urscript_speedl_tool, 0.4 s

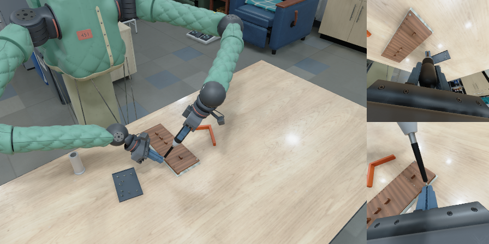R -117 863 778, 74 67 -2, -3 1 -100, 2. L -20 719 774, -50 86 1, -31 -17 -93, 32. Base. Camera 1693, -2 65 76, 100 2 0

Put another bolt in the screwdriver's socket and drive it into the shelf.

speedl(in_tool([0.000, 0.000, 0.000, 0.00, 0.00, 0.00]), a=5) # right
rq_move(254) # right
speedl(in_tool([-0.002, -0.001, 0.012, 0.00, 0.00, 0.00]), a=5) # left
rq_move(255) # left
set_base([0.000, 0.000, 0.000])
